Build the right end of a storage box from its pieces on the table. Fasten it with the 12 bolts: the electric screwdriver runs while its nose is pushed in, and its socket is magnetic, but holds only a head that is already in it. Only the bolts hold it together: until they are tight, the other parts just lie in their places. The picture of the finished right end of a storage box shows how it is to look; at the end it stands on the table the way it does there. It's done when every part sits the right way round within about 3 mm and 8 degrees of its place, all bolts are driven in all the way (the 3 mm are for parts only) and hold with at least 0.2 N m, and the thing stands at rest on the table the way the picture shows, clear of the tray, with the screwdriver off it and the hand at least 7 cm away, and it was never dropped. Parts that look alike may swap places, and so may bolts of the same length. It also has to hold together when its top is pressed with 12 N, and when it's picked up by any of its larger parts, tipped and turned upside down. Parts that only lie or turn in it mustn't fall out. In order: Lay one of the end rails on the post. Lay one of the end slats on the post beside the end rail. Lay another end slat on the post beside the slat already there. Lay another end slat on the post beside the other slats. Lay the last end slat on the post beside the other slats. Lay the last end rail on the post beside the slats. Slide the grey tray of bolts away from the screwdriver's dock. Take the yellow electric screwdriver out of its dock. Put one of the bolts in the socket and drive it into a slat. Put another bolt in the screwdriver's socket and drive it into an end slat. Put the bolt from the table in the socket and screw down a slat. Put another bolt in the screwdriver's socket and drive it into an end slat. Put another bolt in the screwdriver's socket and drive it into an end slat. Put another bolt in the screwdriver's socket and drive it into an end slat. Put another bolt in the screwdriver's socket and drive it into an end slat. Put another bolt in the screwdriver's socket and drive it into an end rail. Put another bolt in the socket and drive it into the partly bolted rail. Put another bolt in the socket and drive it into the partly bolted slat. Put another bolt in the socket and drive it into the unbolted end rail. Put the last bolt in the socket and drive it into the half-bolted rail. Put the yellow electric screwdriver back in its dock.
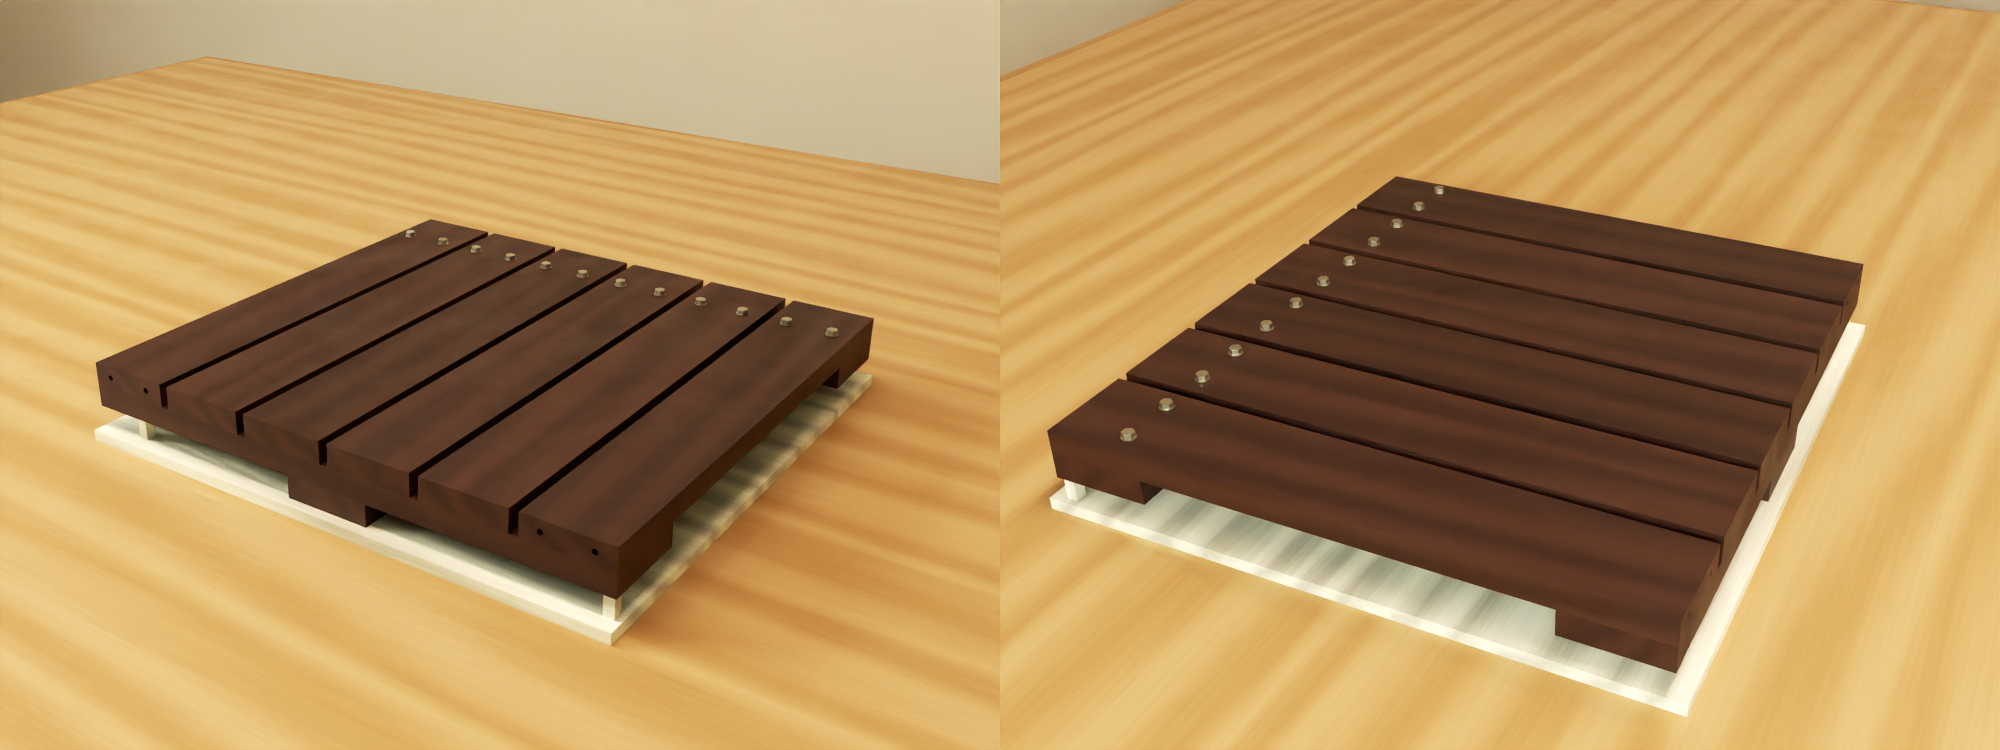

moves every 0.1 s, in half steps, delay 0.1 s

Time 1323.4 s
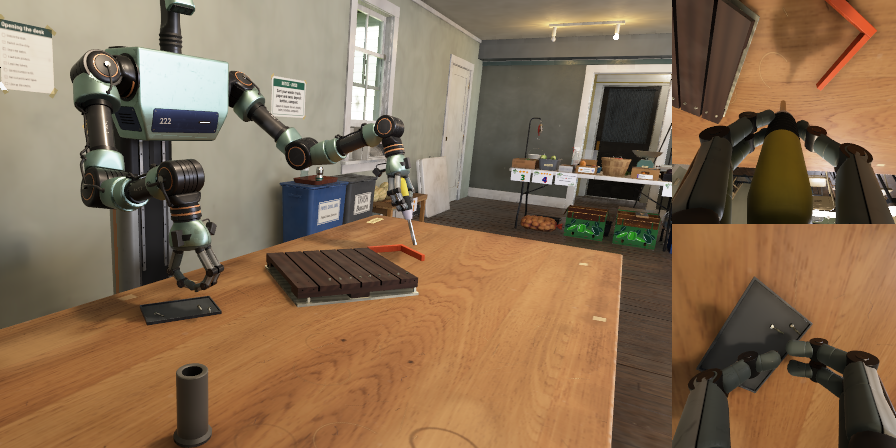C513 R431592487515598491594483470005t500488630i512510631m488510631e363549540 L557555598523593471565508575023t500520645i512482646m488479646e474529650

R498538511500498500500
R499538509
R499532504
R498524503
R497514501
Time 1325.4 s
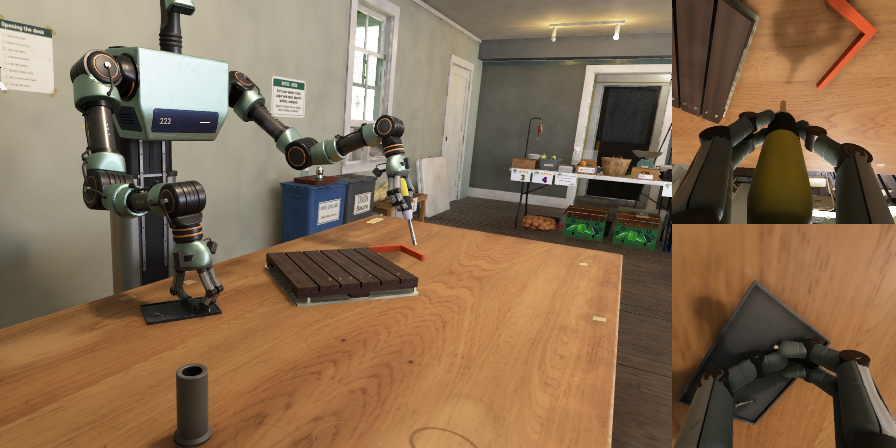C513 R431601489515598491594483471000t500494628i512503630m488504629e362551543 L557555598522593471565508575023t500520645i512482646m488479646e474529650

R497458501i500497499m500498499
R499456502t500504498
R499468502i500497498m500497499
Rt500505497i500496498
R497496501t500505497
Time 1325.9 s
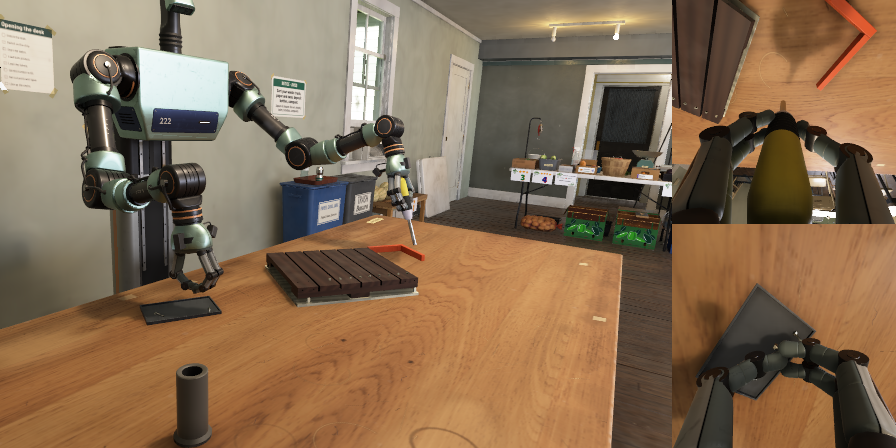C513 R431593489515598491594483471000t500495629i512503630m488503629e363550542 L557555598522593471565508575023t500520645i512482646m488479646e474529650

Rm500497498
hold
hold
Rt500506496i500495497m500496498
hold
hold
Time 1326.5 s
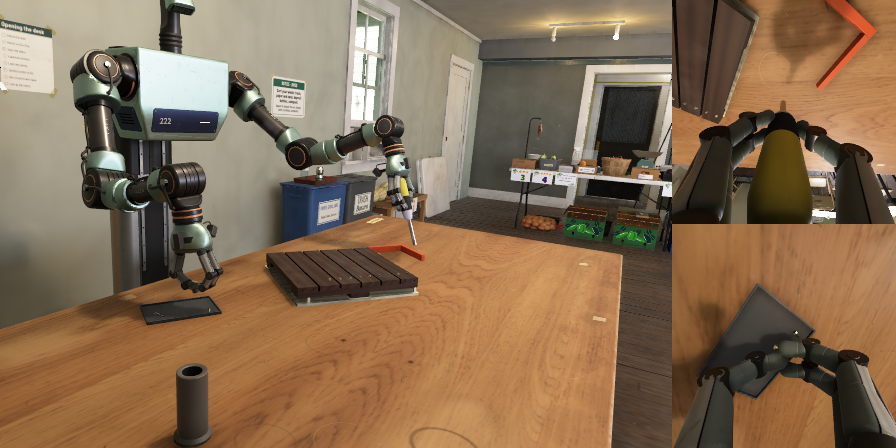C513 R431593489515598491594483471000t500495629i512503630m488502629e363550542 L557555598522593471565508576023t500520645i512482646m488479646e474529650

hold
Rt500507496i500494497m500496498
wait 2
Rt500505496i500495497
Rm500497498
hold
Rt500506496m500496498
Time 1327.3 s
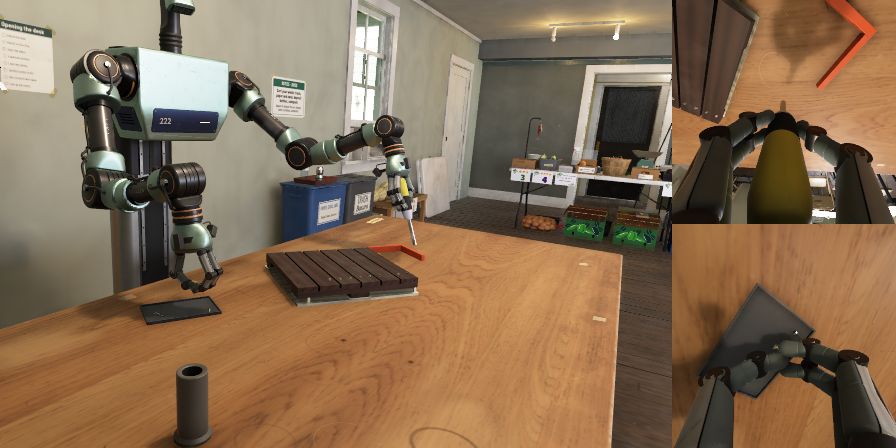C513 R431593489515598491594483471000t500496629i512503630m488502630e363550542 L557555598522593471565508575023t500520645i512482646m488479646e474529650

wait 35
L492494497499500502500
L482490488497502505500
L466482475492506509500
L449476461487510516500
L436472448484512521500
L427470437482514524500
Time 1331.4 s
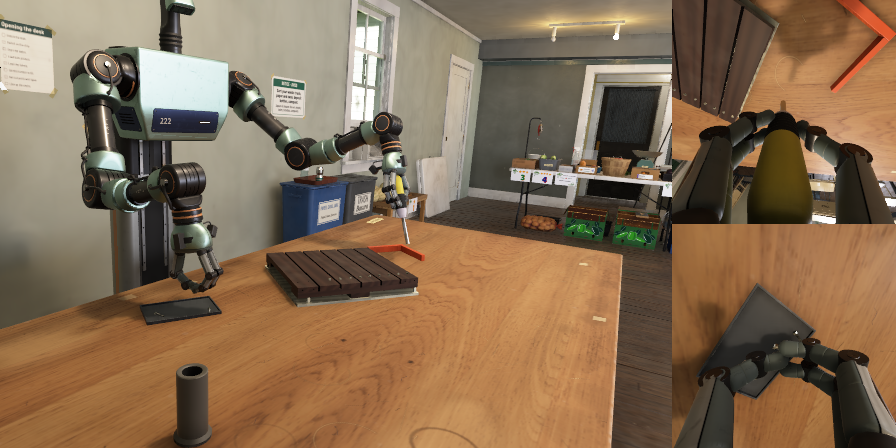C513 R431593489515598491594483471000t500496629i512503630m488502630e363550542 L549552591513592463568519571023t500520645i512482646m488479646e473529648

L423474435480514523500
L424480437480514523500
R501496503502502497500 L426486441482514524500
R511488509509512494500 L426492441481514526500
R521482516518526488500 L424498437479514524500
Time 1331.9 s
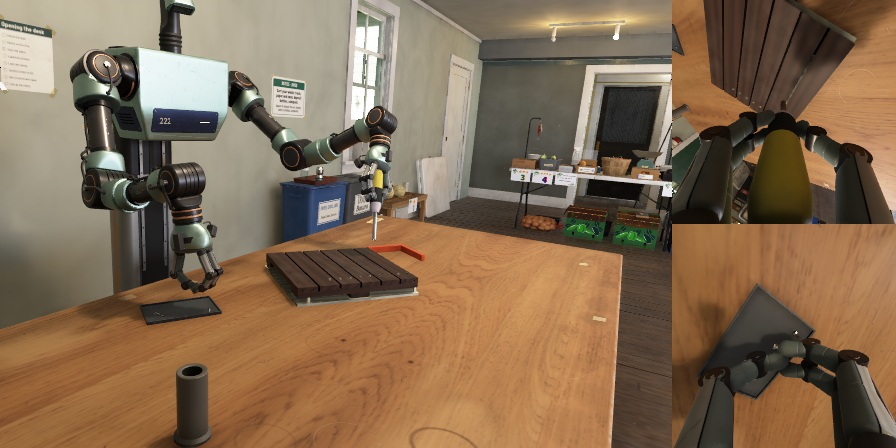C513 R432593489516598492593482469000t500496629i512503630m488502630e363550541 L530548574488585448569545557023t500521645i512482646m488479646e470530642

R536476526529542478500 L422508434479514524500
R543476533538552475500 L423516435479514524500
R548478537545560475500 L424522437480512523500
R551484539552562477500 L427526440480512523500
R554490541558564478500t500505496 L427532440480512523500
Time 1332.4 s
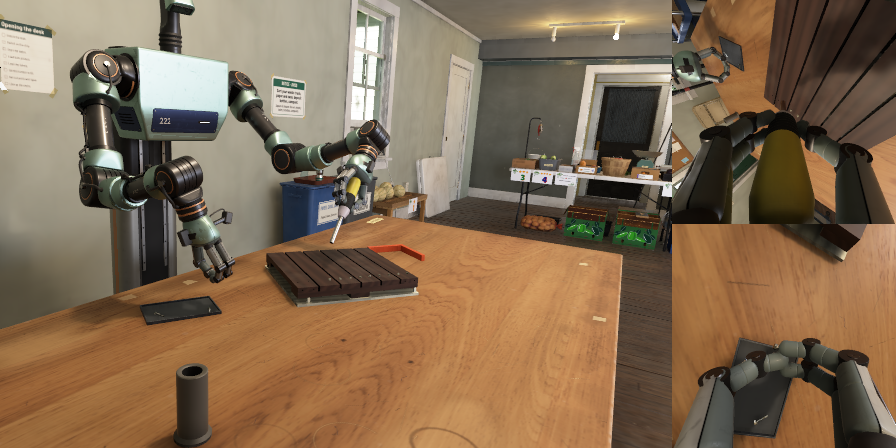C513 R444587498536593511566483427000t500496629i512503630m488502630e362548539 L510553556464569437562568539023t500521645i512483646m488479646e463533636

R553498543561564481500 L429536441481512521500
R550504540560562485500 L433534446482512519500
R547508538560556489500 L442530457484510516500
R542508535556548492500 L459522471488506511500
R540506534552542494500 L472516481492504509500
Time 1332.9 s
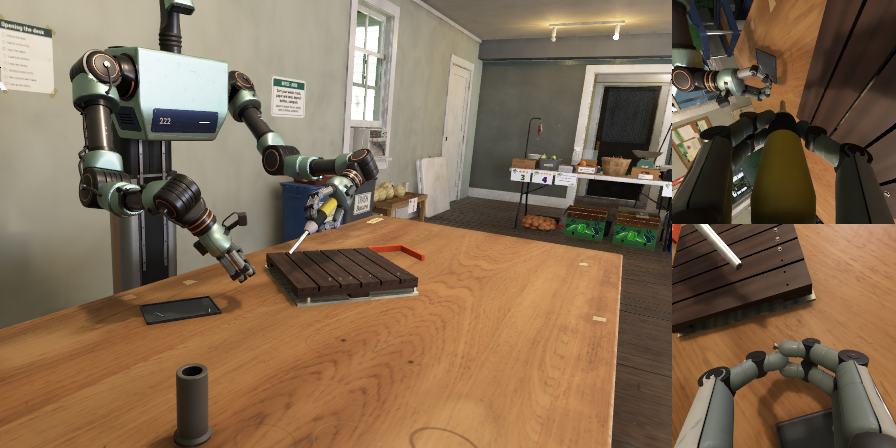C513 R459587508559574531518526405000t500496629i512503630m488502630e362550541 L493564541446550432552583521023t500521645i512483646m488479646e457534630

R534498532537530496500 L487504494
R528492530523518498500
R516488523510508499500
R507490514
R501494506498500499500 Li500515494
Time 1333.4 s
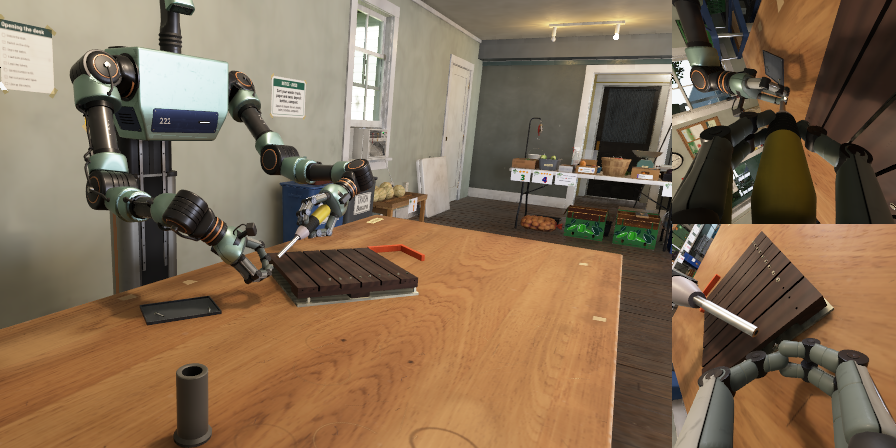C513 R466586515568564536500548412000t500496629i512503630m488502630e364551544 L491565539444547432549585518023t500521645i512483646m488479646e457533630

hold
Lm500517494
hold
hold
R498498503
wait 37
Lt500479491
hold
hold
hold
hold
hold
hold
hold
hold
hold
hold
R499496502499500502500
R501492503499500504500
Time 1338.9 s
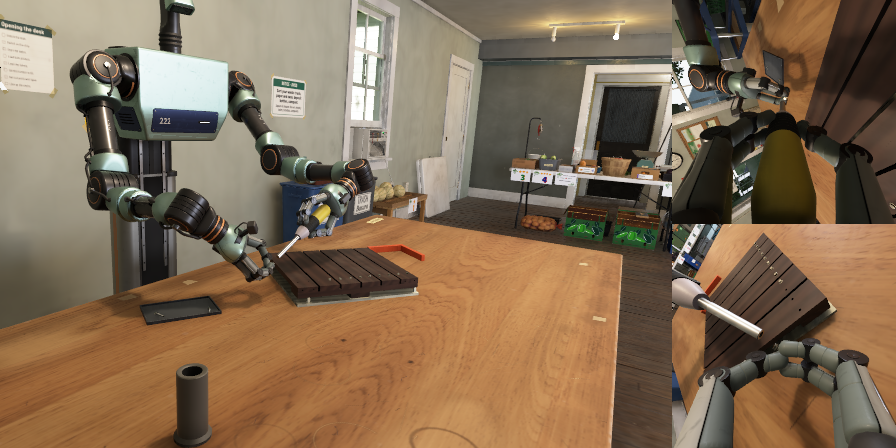C513 R466586515568564535501548412000t500496629i512503630m488502630e364551545 L491565539444547432549585518023t500521645i512483646m488479646e457533630

R502488504497502508500
R504486505495502511500
R504484505494502513500
R505486503495502511500
R502488504497500508500
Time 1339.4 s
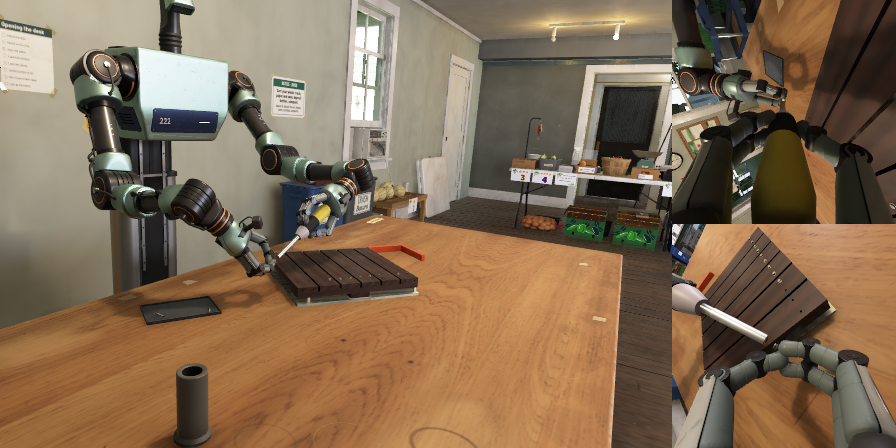C513 R467584516562571532495544411000t500496629i512503630m488502630e368550546 L491565539444547432549585518023t500521645i512483646m488479646e457533630

R502490504
R501492506
R501494506
hold
hold
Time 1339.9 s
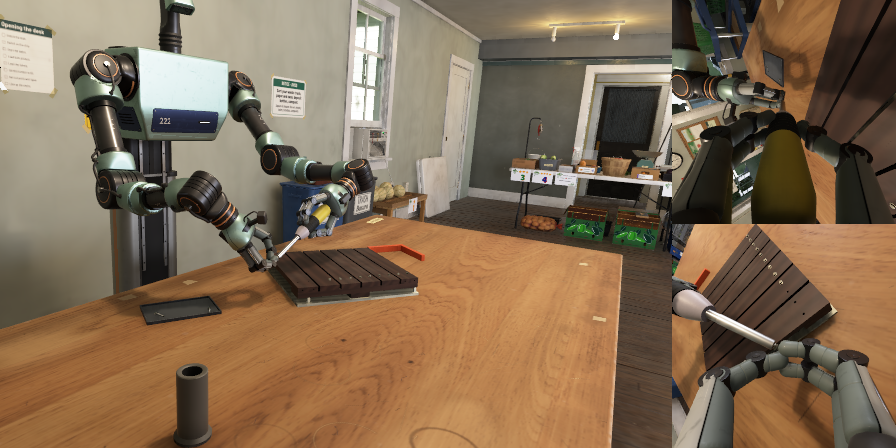C513 R468582517561573532494544410000t500496629i512503630m488502630e369550546 L491565539444547432549585518023t500521645i512483646m488479646e457533630

R501498503
hold
hold
R499498504
R499498504499498502500
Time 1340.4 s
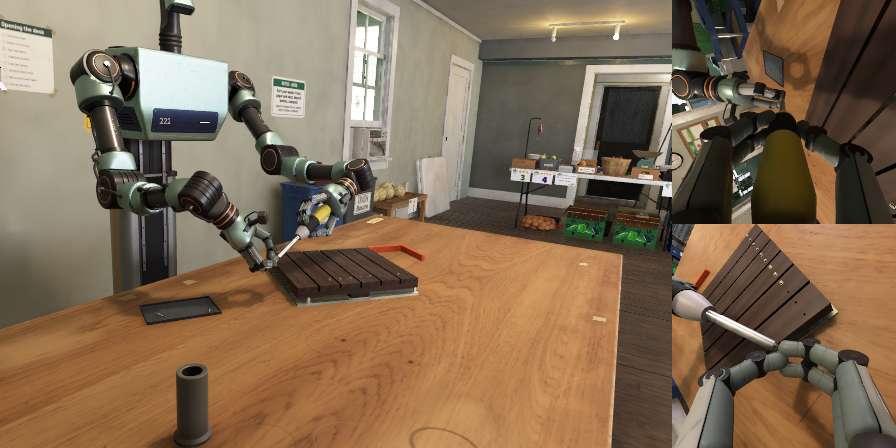C513 R469582517561573532494544410000t500496629i512503630m488502630e369550547 L491565539444547432549585518023t500521645i512483646m488479646e457533630

R499498502499496504500
R499498502494498506500 Lm500516494
R499496502482504502500
R498496503478504504500
R497494501486494514500t500506496
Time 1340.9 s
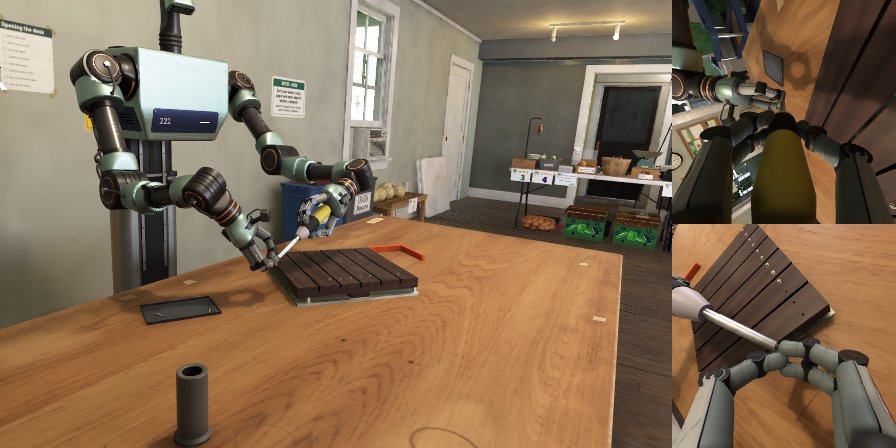C513 R469582517559577525493536407000t500496629i512503630m488502630e370550548 L491565539444547432549585518023t500521645i512483646m488479646e457533630

R498492499491490518500
R500494500484498509500
R499496502482504502500
R496494502488502504500 Lm500516495
R496492502497498505500t500505496
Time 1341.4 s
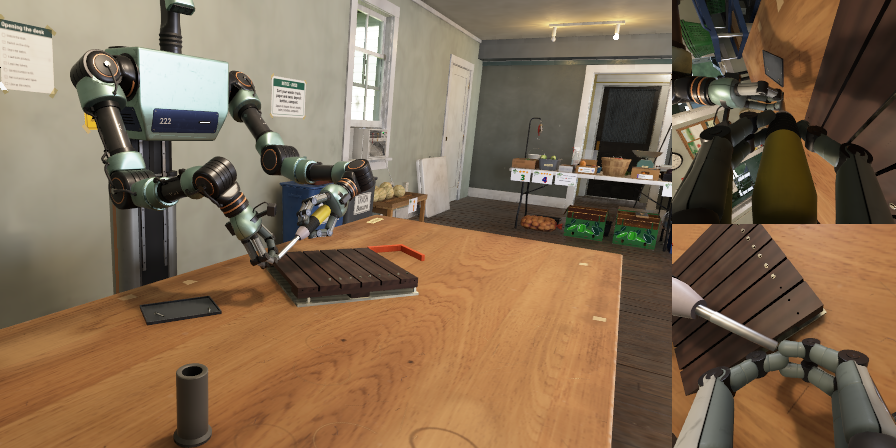C513 R468582516550585516492522403000t500496629i512503630m488502630e375550553 L491565539444547432549585518023t500521645i512483646m488479646e457533630

hold
R500498500
hold
hold
hold
hold
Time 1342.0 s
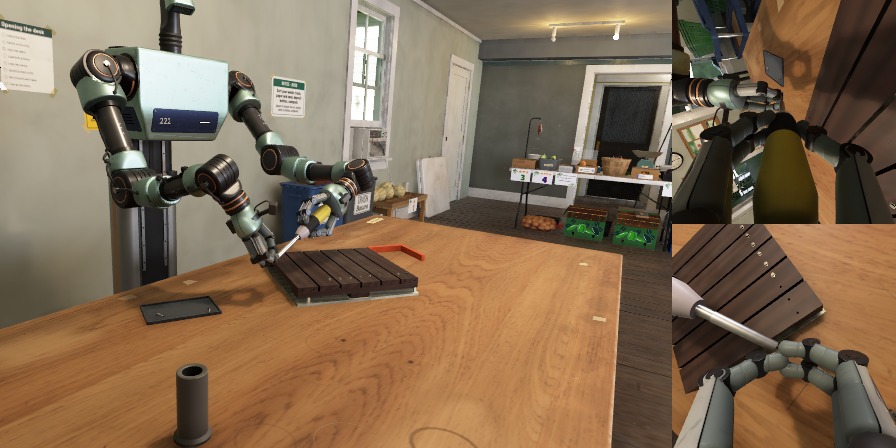C513 R468582516549586516493522403000t500496629i512503630m488502630e375549552 L491565539444547431549585518023t500521645i512483646m488479646e457533630

Lt500478491
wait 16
Li500514495
hold
hold
hold
hold
hold
hold
hold
hold
hold
hold
hold
hold
hold
hold
R499500502i500496497m500497498
Rt500500498i500500498m500501499
R498498503t500494500i500507500m500508500
R498496503t500490502i500510501m500510501
Rt500490502i500510501m500509501
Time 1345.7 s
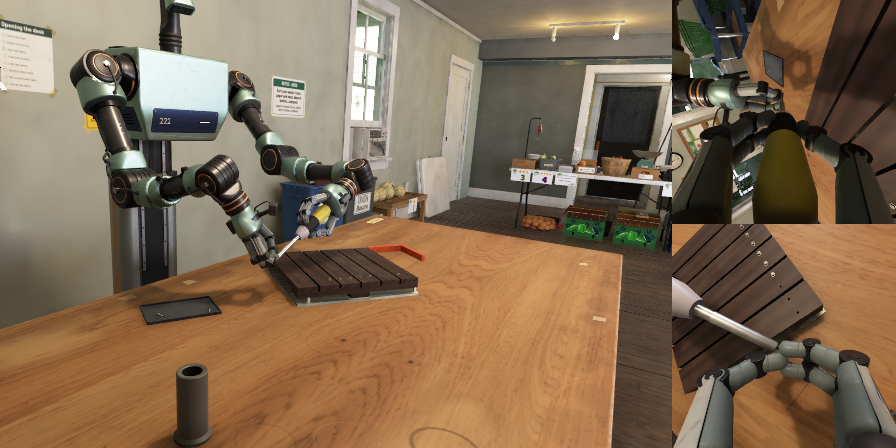C513 R468582516549586516493522403000t500494628i512504629m488504629e375549552 L491565539444547432549585518023t500521645i512483646m488479646e457533630

Rt500492501i500507501m500506501
Rt500497500i500503500
hold
Rt500501500i500499500
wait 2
R497494501
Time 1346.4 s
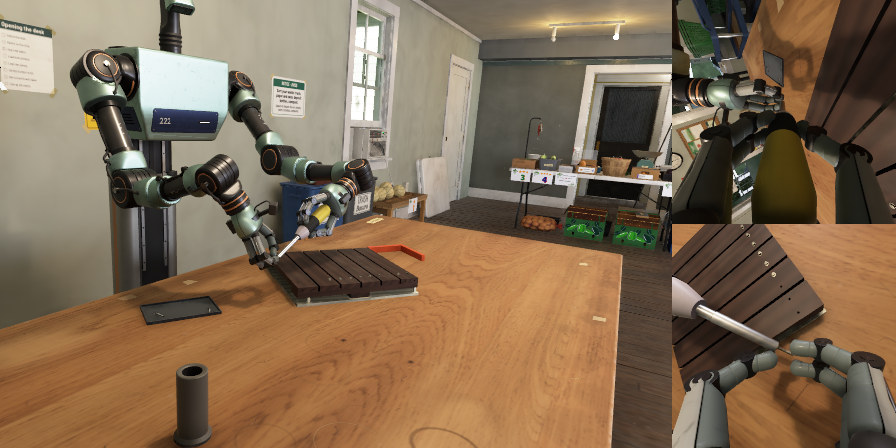C513 R468582517549586516493523403011t500485630i512513631m488513631e375549552 L491565539444547432549585518023t500521645i512483646m488479646e457533630

R493490500
R487482498
R483474496496494499500
R479470491487480498500t500504498i500497499m500497499
R476472486477462499500t500508495i500494497m500494497
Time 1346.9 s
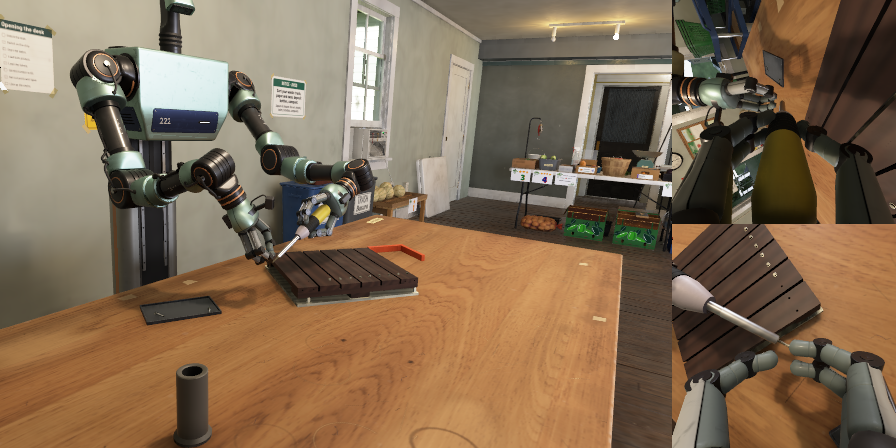C513 R466578516549586516496520402011t500485630i512513631m488513631e374550552 L491565539444547432549585518023t500521645i512483646m488479646e457533630

R472482481461440501500t500512493i500490495m500490495
R473492479452422499500t500509495m500492496
R474498481450414500500t500496504i500502503m500502503
R476498479450410500500t500493505i500505504m500505504
R474498478451406501500
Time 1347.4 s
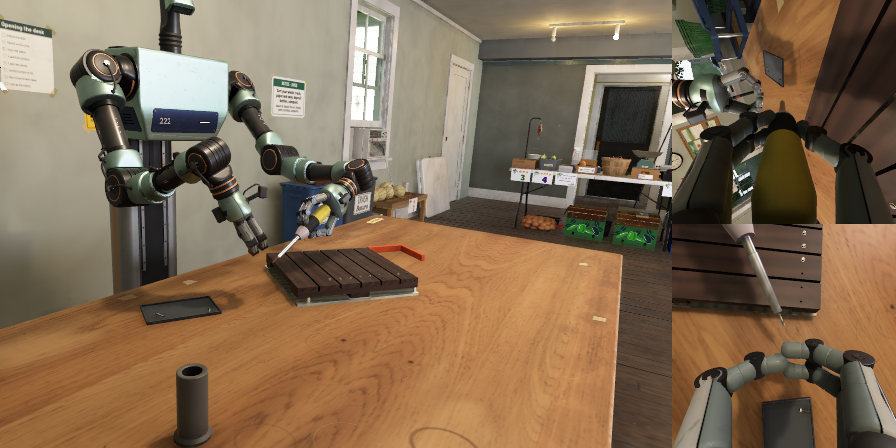C513 R458576509540591509563480425000t500491628i512508630m488508630e374548547 L491565539444547432549585518023t500521645i512483646m488479646e457533630

R474502478456406504500t500497502
R474504478458402506500
R476506479461402505500
R474508478462400506500
R473510479467404507500 Lt500478490
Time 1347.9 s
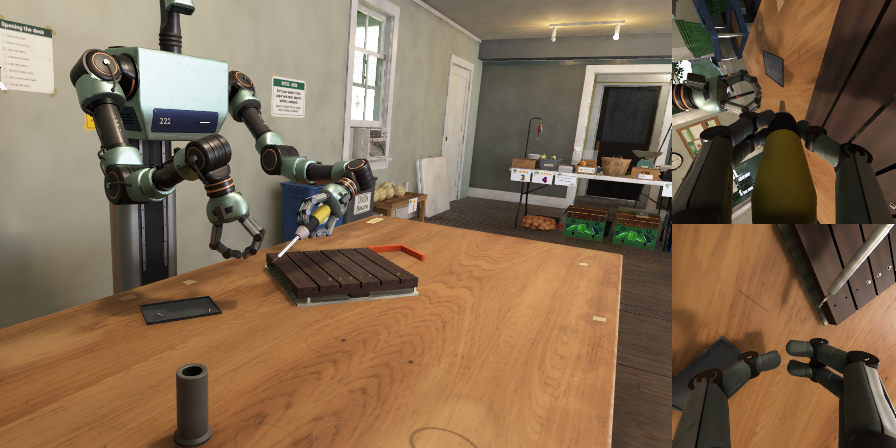C513 R451578503531595505595469501005t500488630i512510631m488510631e375546545 L491565539444547432549585518023t500521645i512483646m488479646e457533630

R477512480471406507500
R479516481474408509500
R478518478476404511500
R477520477479398510500
R474522478482398512500
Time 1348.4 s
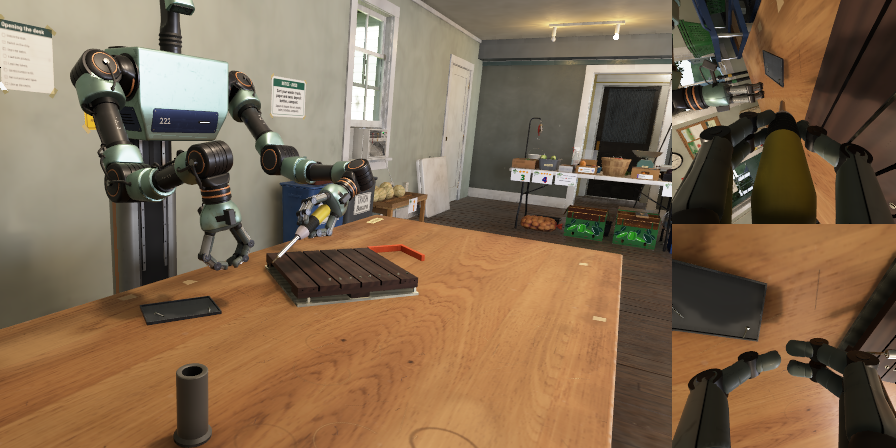C513 R445583495518598504552488585005t500488630i512510631m488510631e376544542 L491565539444547432549585518023t500521645i512483646m488479646e457533630

R474524478485396512500
R476524479488402511500
R477522480491410511500
R483516486493432510500
R488510492496456507500
